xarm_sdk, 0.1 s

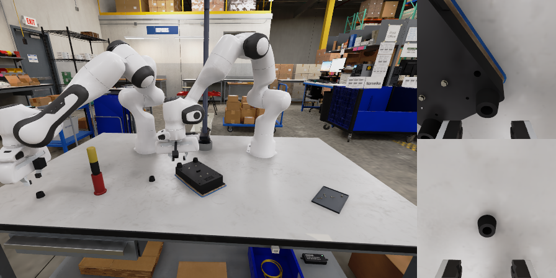R 562 -627 85, 0 0 -100, -99 -17 1, 43. L 353 -96 92, -4 5 -100, 13 -99 -5, 42. Camera 1169 94 487, -94 -6 -34, -6 100 1
right.set_servo_cartesian([561.8, -627.1, 85.1, 179.7, -0.1, -80.2])
right.set_gripper_position(460)
left.set_servo_cartesian([352.5, -96.0, 91.7, -176.9, 2.1, 7.4])
left.set_gripper_position(448)

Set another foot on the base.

right.set_servo_cartesian([561.9, -628.5, 75.1, 179.9, -0.1, -80.3])
left.set_servo_cartesian([352.6, -96.0, 91.7, -176.8, 2.1, 7.4])
